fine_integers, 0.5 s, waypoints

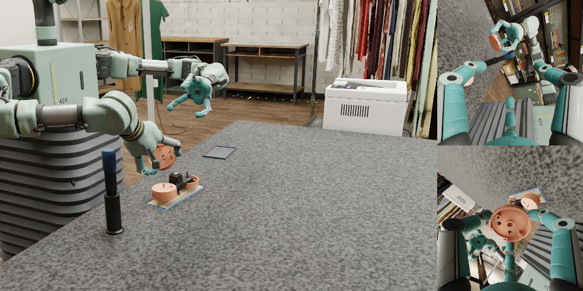R 536 -171 198, 1 77 -64, -96 -17 -22, 69, tips 0 -43 146, 38 21 146, -36 20 146. L 486 58 288, -1 -98 -21, 13 -21 97, 91, tips 0 54 147, 47 -27 147, -46 -26 147. Base. Camera 1097 -1095 555, -38 88 -30, 92 40 0
53596,-17067,19790,-18772,14124,6576,6913,0,-4330,14614,3772,2084,14617,-3589,2041,14597,48576,5776,28847,17800,1038,-1033,9114,0,5398,14661,4667,-2662,14656,-4597,-2638,14665,0,0,0

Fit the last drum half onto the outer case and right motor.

49618,-9237,28085,-15300,6974,6366,5426,0,-2957,14332,2141,1030,14217,-1995,1066,14115,49070,-2847,29056,15674,1989,-2067,9199,0,5402,14601,4729,-2693,14652,-4649,-2656,14665,4,5,3
